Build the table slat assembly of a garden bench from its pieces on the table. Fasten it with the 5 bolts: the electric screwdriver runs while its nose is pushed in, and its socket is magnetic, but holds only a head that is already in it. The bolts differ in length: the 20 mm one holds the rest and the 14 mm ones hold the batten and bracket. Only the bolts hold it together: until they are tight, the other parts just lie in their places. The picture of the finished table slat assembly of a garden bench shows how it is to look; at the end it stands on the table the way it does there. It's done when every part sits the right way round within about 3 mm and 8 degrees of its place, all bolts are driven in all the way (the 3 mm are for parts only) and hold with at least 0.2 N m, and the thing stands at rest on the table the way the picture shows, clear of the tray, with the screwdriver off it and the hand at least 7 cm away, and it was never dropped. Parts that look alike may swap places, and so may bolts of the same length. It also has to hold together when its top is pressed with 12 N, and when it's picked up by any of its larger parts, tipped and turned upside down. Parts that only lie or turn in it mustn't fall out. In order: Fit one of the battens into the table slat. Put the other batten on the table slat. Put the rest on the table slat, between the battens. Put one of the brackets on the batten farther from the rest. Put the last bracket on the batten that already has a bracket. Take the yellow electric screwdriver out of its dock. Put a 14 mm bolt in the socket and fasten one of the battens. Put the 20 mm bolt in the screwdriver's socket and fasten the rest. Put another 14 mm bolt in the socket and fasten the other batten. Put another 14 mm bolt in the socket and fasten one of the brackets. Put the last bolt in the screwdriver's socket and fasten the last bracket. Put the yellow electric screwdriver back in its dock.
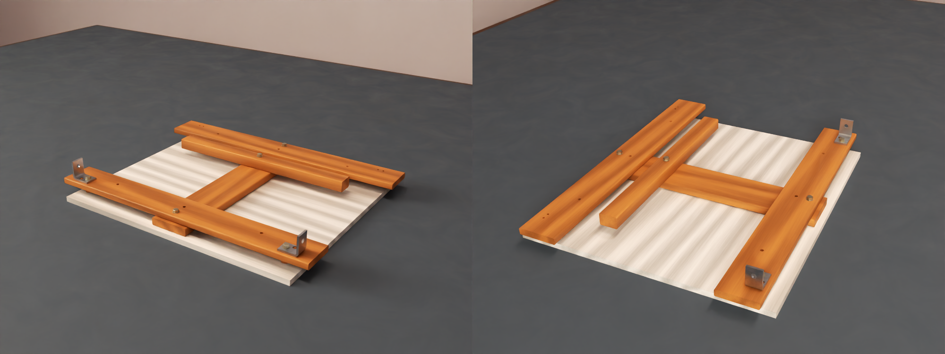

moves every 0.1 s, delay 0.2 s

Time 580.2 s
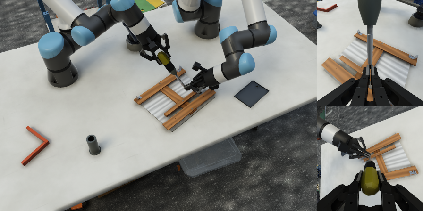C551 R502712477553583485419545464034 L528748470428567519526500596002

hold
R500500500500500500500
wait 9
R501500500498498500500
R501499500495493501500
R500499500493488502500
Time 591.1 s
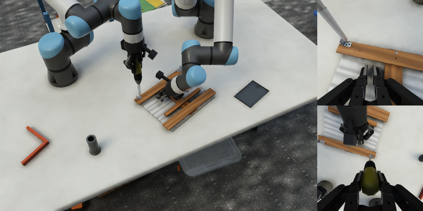C551 R473720472502600499449500414034 L496766473450580534557500582011

hold
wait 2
R501499500
hold
R500499500
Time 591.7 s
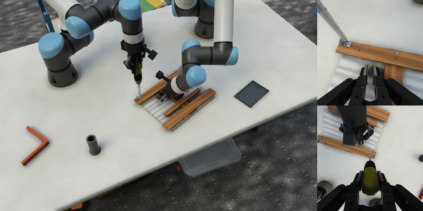C551 R474720472502600499449500414034 L496766473450580534557501582011

hold
hold
hold
hold
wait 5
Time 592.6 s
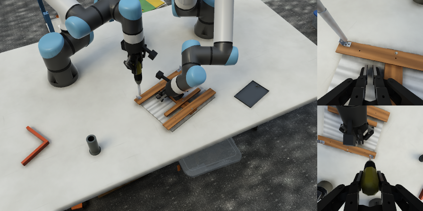C551 R474720472502600499449500414034 L496766473450580534557501582011

hold
hold
hold
hold
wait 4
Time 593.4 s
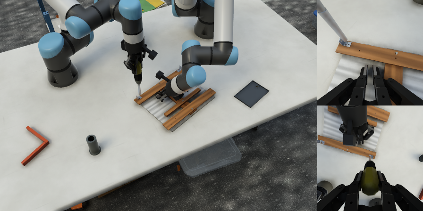C551 R474720472502600499449500414034 L496766473450580534557501582011

hold
R500500500 L500501500
L500502500
R500501500 L500503500
R500502500 L500503500
R500503500 L500502500
